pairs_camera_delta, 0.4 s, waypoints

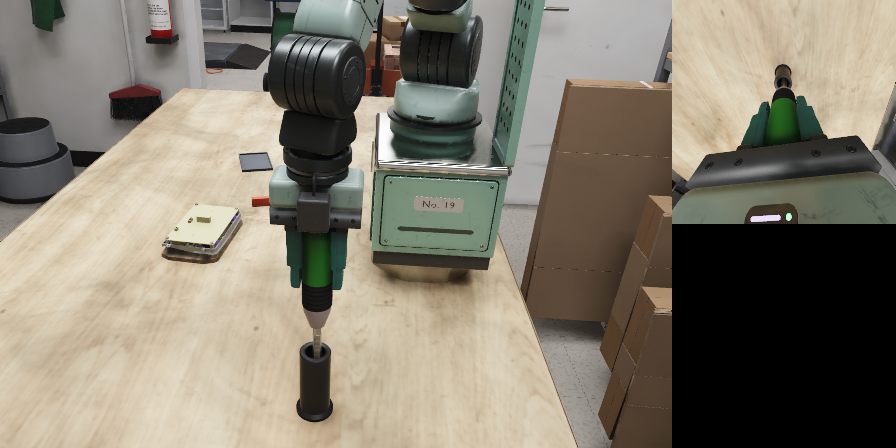R -21 57 641, -2 88 47, 100 5 -6, 35. Camera 563, 3 -88 -47

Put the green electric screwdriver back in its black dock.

position x=-2 y=+29 z=+14 rotation rx=-0.1 ry=-0.1 rz=+0.0 grip=-10
